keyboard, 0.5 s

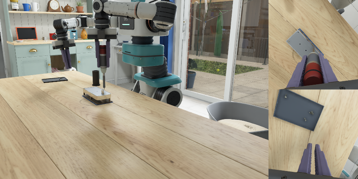R -409 260 1523, 15 99 -4, 75 -8 66, 9. L -143 185 1147, 0 100 0, 100 0 -1, 31. Base. Camera 1112, 0 26 97, 100 0 0

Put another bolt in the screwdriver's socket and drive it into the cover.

R> a92 f20 w27 i14 e3 j13 L> f3 x31
